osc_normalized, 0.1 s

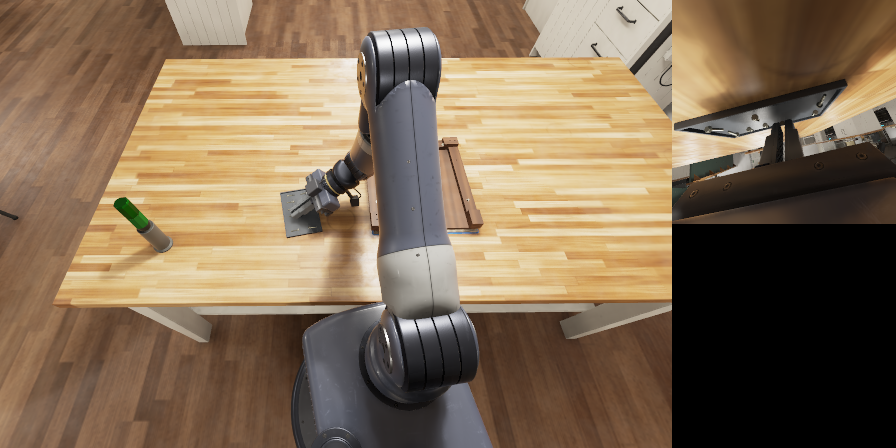R 476 144 781, -6 79 -61, -100 -7 0, 6. Base. Camera 8 139 1480, 50 -11 -86, -22 -98 0

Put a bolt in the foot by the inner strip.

[0.012, -0.042, 0.042, -0.008, -0.028, 0.016, 1.00, 0.000, 0.000, 0.000]
